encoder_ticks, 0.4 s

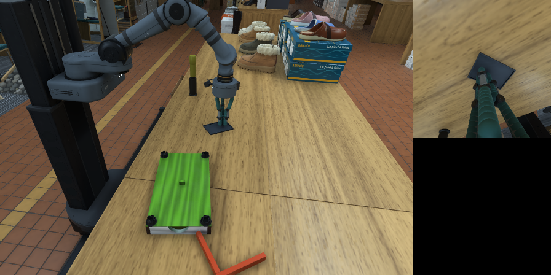R joints 0 -6 52 88 -12 47 -21, 639 49 21, 0 0 -100, 26 -97 0, 11. Torso joints 705. Base. Camera 708 -931 610, -12 81 -57, 99 15 2
2045,1976,2640,3048,1907,2579,1813,11,705,0,0,2048

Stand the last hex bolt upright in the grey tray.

2045,1975,2624,3049,1902,2596,1807,42,705,0,0,2048
